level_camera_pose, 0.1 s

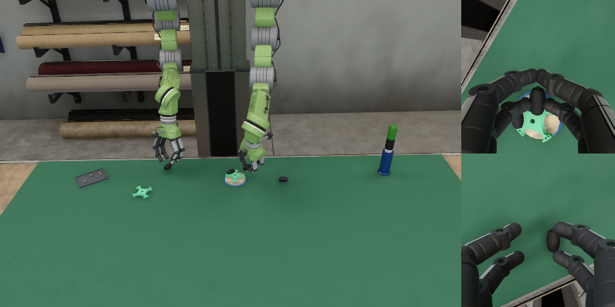R -274 902 1337, -7 97 -22, -87 4 49, 34, tips 18 -25 147, 18 25 146, -18 25 147, -18 -25 147. L 46 905 1292, -5 90 42, 59 37 -72, 0, tips 18 3 146, 18 -7 146, -18 -14 146, -18 14 145. Base. Camera 963, -2 55 83, 100 3 0
R431726584493597478413504549034t500500500i500500500m500500500r500500500 L512726573495590542559537428000t500500500i500500500m500500500r500500500 B500500500

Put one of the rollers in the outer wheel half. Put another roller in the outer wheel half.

R426728585490598480411501546034r500501500 Lt500485492i500522488m500523490r500478490
